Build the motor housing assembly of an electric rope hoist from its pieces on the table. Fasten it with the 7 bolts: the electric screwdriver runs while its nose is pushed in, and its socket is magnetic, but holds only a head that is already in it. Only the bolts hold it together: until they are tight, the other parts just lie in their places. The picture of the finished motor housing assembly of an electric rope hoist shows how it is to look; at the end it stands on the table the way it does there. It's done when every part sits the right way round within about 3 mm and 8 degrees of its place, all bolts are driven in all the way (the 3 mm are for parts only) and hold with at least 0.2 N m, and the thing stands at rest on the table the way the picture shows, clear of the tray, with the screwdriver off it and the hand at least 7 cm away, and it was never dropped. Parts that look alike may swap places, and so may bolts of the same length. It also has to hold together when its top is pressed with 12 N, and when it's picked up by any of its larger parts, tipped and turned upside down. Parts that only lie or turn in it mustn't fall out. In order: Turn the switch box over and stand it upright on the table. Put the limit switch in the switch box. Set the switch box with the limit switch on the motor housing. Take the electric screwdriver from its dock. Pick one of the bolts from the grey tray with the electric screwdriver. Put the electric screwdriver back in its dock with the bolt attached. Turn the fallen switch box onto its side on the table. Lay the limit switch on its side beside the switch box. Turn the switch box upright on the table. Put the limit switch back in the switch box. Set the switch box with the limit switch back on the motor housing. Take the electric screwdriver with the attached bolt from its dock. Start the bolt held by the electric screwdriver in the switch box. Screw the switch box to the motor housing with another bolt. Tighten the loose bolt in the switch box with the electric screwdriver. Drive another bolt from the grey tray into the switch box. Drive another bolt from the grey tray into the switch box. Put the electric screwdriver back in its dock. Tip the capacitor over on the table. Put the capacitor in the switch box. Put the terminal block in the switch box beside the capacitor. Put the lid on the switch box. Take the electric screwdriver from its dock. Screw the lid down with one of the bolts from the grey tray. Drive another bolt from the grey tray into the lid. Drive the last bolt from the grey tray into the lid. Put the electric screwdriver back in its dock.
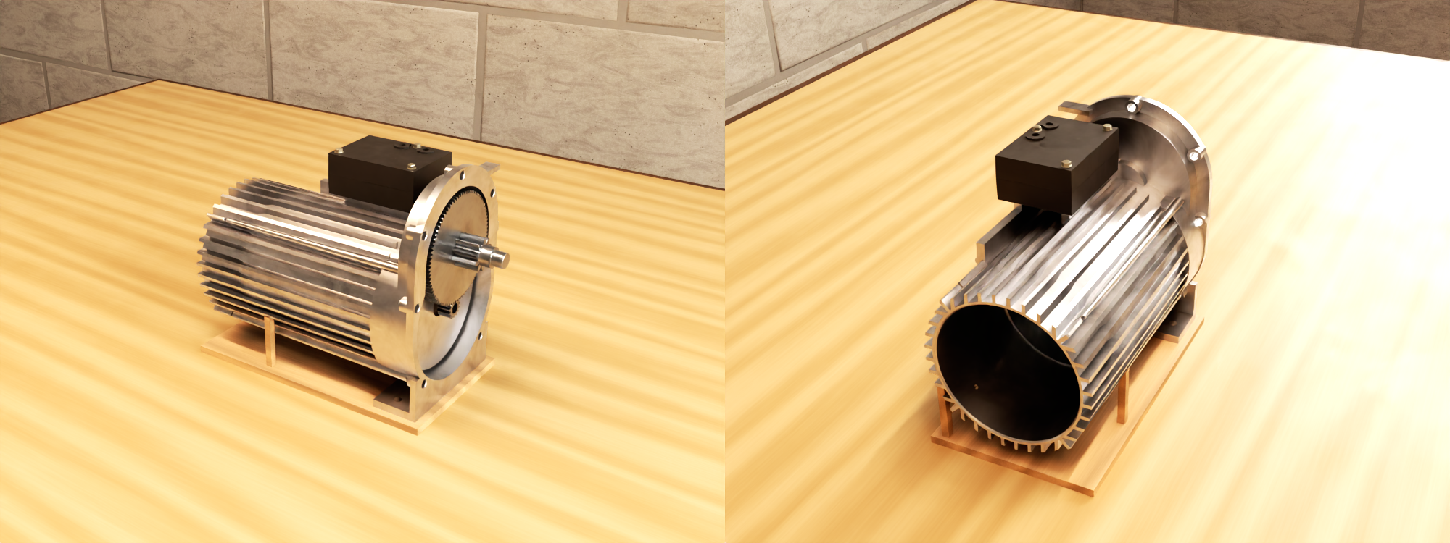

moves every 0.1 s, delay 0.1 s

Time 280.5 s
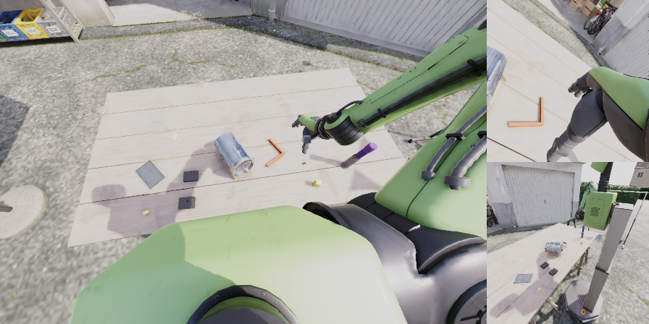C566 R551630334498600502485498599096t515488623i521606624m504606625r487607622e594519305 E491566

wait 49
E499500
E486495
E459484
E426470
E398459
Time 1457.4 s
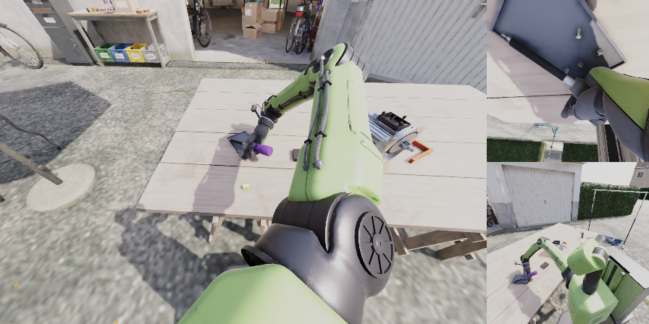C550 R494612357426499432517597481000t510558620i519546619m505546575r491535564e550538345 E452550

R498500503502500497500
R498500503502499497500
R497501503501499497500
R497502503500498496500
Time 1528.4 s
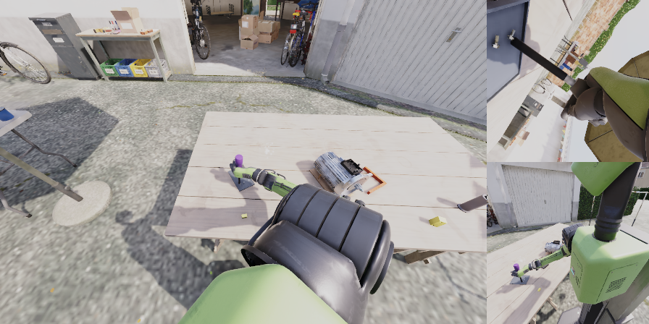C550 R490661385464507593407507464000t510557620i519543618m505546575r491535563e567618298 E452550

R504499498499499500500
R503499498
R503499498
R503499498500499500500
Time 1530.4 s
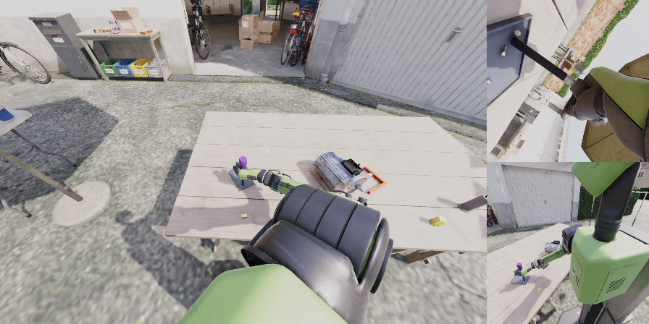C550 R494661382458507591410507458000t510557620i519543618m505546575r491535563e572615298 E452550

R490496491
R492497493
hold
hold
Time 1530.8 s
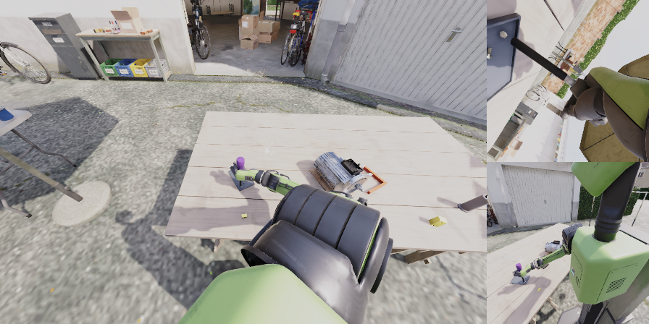C550 R490659380458507590410507457000t510557620i519543618m505546575r491535563e572615297 E452550

hold
hold
hold
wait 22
R502499496499499500500
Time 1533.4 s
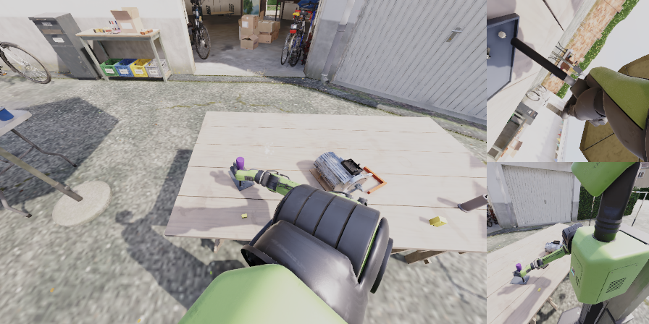C550 R490659379458507590410507457000t510557620i519543618m505546575r491535563e572615297 E452550

R504499489499497499500
R505499487500496499500t511526485
hold
R501498498
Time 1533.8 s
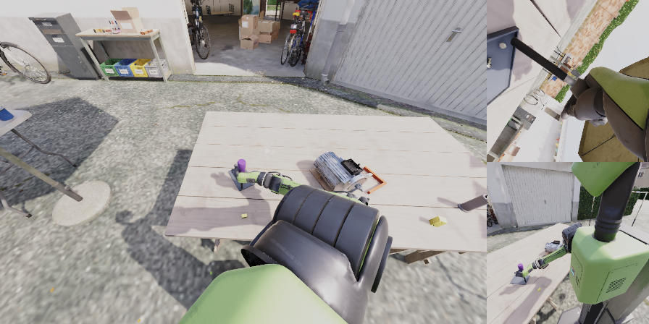C550 R492659376454507588412507453000t510557620i519543618m505546575r491535563e574613296 E452550

hold
hold
hold
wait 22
R501499502
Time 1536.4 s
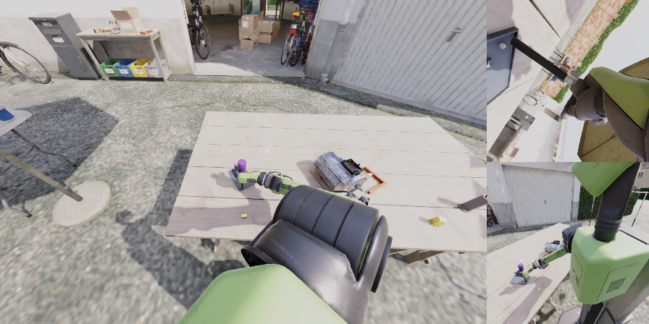C550 R492659376453507588412507453000t510557620i519543618m505546575r491535563e575613296 E452550

R503499508499502500500
R504500510
hold
R501501501
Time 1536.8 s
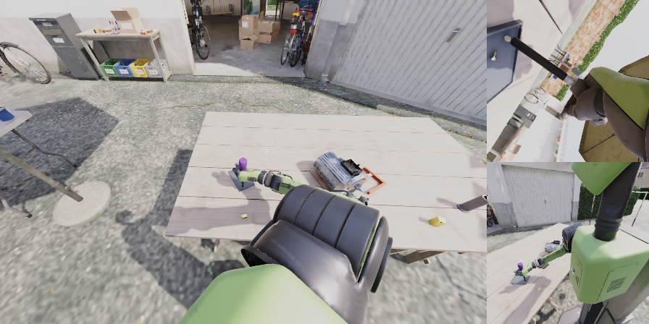C550 R493660379455507589411507455000t510557620i519543618m505546575r491535563e574613297 E452550

R500500500
hold
R500499499500501500500
hold
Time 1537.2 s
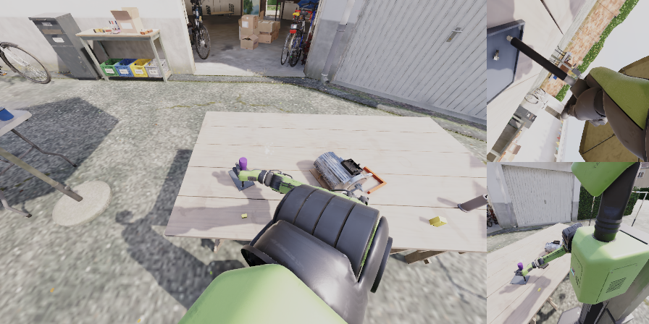C550 R493659379455507589411507455000t510557620i519543618m505546575r491535563e574613298 E452550

R500499499
hold
hold
R500500500
R500501501
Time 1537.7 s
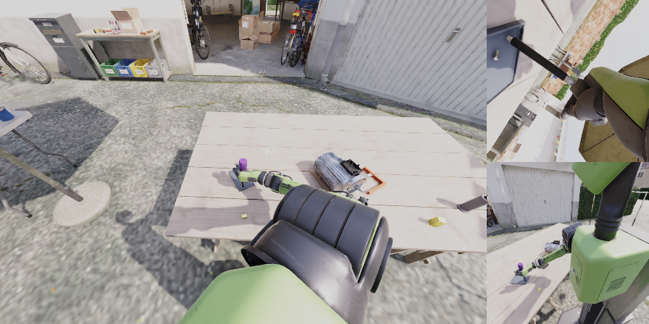C550 R493660379456507589411507455000t510557620i519543618m505546575r491535563e573614297 E452550

R499502500499501500500
R499502500
hold
hold
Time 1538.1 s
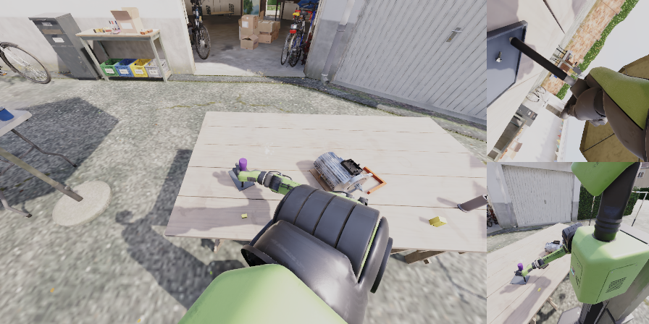C550 R493661379456507590410507456000t510557620i519543618m505546575r491535563e573614297 E452550

hold
hold
hold
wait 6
R499499502500501499500
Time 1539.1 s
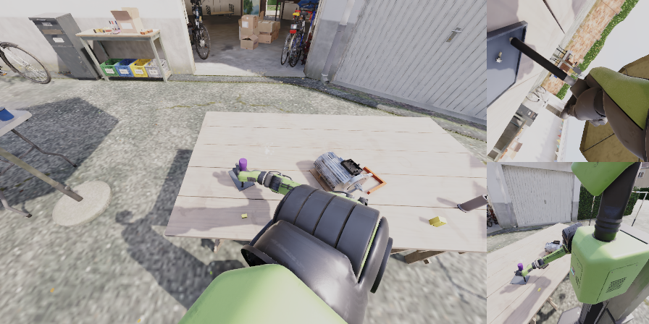C550 R493661379456507590410507456000t510557620i519543618m505546575r491535563e573614297 E452550

R496498507500503499500
R493498511500504500500
R493499512499505500500
R494500512499505500500
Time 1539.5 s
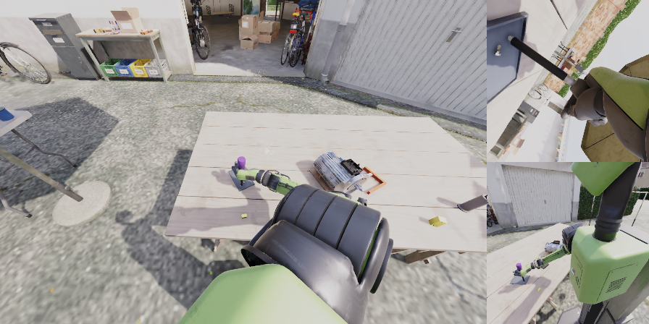C550 R492660382460507591409507459000t510557620i519543618m505546575r491535563e571616297 E452550

R494500511500505500500
R494499511500504500500
R494499511499504500500
R494499512499505500500
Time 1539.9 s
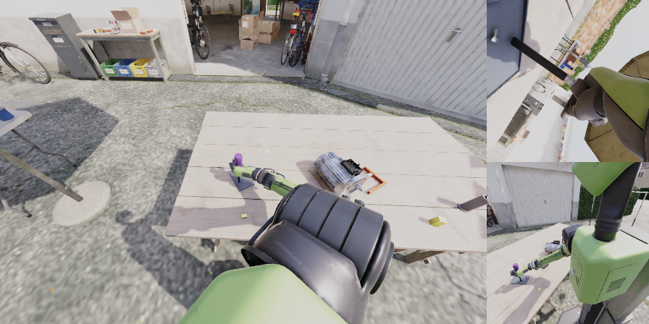C550 R489661387466506594406507466000t510557620i519543618m505546575r491535563e566619298 E452550

R494500511499505500500
R493499511500504500500
R494499511500504500500
R495499511499504500500
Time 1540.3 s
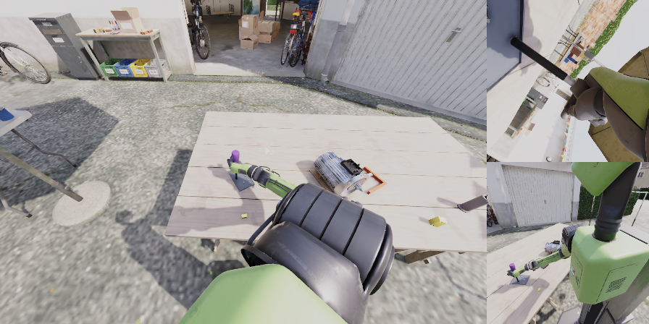C550 R487661393473506596404507472000t510557620i519543618m505546575r491535563e560621300 E452550

R494499511499504500500
R494499511500504500500
R494499511500504500500
R494499511499504499500
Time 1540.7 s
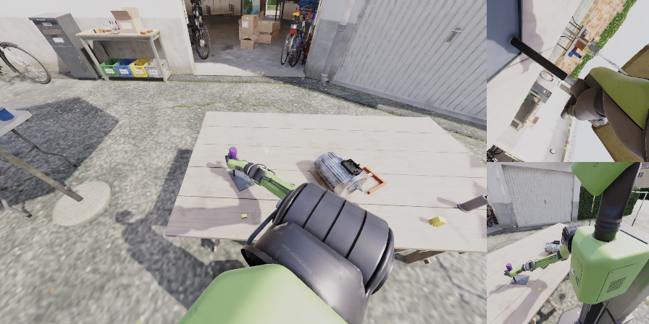C550 R484661398478506597403507478000t510557620i519543618m505546575r491535563e555623302 E452550

R494499511499504500500
R494499508
R494499502500501500500
R495499498
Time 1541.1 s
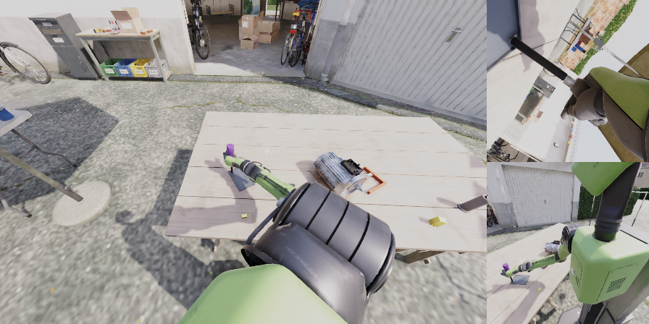C550 R482661403483507598402506483000t510557620i519543618m505546575r491535563e550624304 E452550

R496499496
R497499497
R498499498
hold
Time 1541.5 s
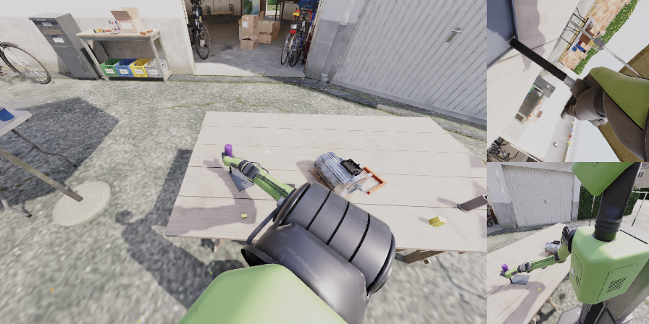C550 R480661403484506598402507483000t510557620i519543618m505546575r491535563e548625303 E452550

R499498499
hold
R499497500
R499496500
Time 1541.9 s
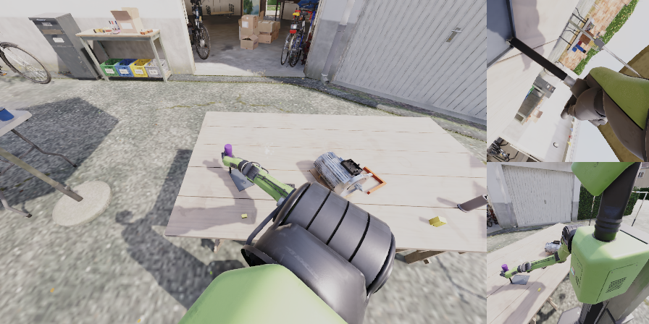C550 R480660402483506598402507483000t510557620i519543618m505546575r491535563e549624303 E452550

R500494500
R505496502
R512499507
R512500507
